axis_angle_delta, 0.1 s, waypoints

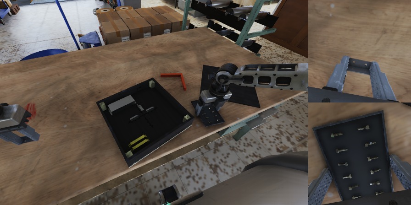R 372 -384 780, 0 0 -100, -9 -100 0, 96. L 400 280 901, 0 0 -100, 7 100 0, 35. Base. Head -20 50. Camera 113 -26 1268, 61 -21 -77, -33 -94 0

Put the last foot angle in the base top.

right position: -0.2 0.1 -0.2; rotation: -0.59 -0.73 -0.35 0.1; gripper: 8.4
left position: 0.0 0.0 0.1; rotation: -0.04 -0.06 -1.00 0.4; gripper: 2.0
base: 0.0 0.0 0.0
head: 0.2 0.0
